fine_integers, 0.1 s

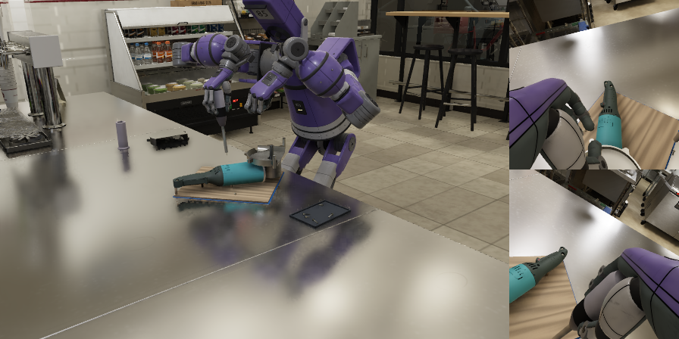R 497 -12 216, 1 11 -99, 96 -28 -2, 29, tips 15 23 124, 24 67 126, 6 68 125, -10 43 55. L 521 173 236, -20 -33 -92, -98 16 15, 7, tips 17 -31 106, 18 -63 108, 7 -44 74, -10 -40 66. Base. Camera 1630 1075 572, -72 -60 -34, -63 77 -2
49708,-1232,21574,-24457,-18308,-1175,2927,1549,2326,12429,2424,6713,12552,627,6793,12503,-1004,4317,5533,52145,17342,23646,18119,-20818,1727,691,1718,-3137,10648,1771,-6300,10780,661,-4356,7380,-996,-4038,6604,0,0,0

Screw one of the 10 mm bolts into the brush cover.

48499,-117,19243,-24988,-18897,-761,1461,1856,5310,11428,2126,5059,12023,606,5369,11942,-1002,4320,5529,51511,20546,25260,19339,-22756,758,720,1719,-3130,10649,1762,-6273,10776,658,-4368,7339,-1000,-4064,6588,7,-2,0
